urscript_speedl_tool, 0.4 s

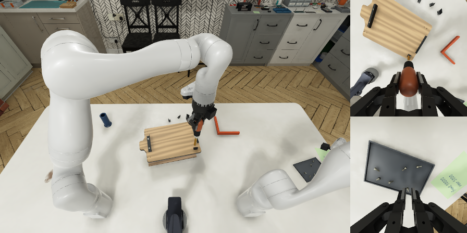R 755 769 299, -1 100 0, 81 1 59, 12. L 97 522 393, 0 100 0, 76 0 65, 34. Camera 1581, 0 77 63, 100 0 0

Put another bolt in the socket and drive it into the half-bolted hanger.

speedl(in_tool([0.003, -0.004, 0.037, 0.00, 0.00, 0.00]), a=5) # right
rq_move(219) # right
speedl(in_tool([0.000, -0.004, 0.039, 0.00, 0.00, 0.00]), a=5) # left
rq_move(254) # left
